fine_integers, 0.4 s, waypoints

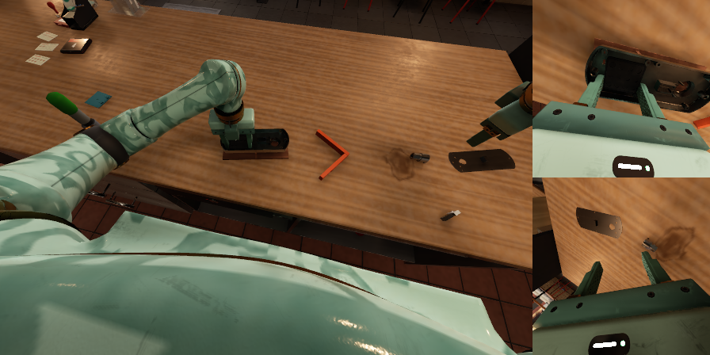R 530 -429 186, 29 -36 -89, -55 70 -46, 69. L 453 170 51, -1 -1 -100, 25 -97 1, 59. Base. Camera 159 13 507, 40 9 -91, 23 -97 0
53042,-42906,18565,-9555,27482,-6648,6936,45326,16970,5117,31073,3894,-119,5934,0,0,0

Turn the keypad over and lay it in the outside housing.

53077,-42901,18549,-9558,27485,-6648,6936,45392,16863,4970,31074,3895,-126,7434,-4,4,1
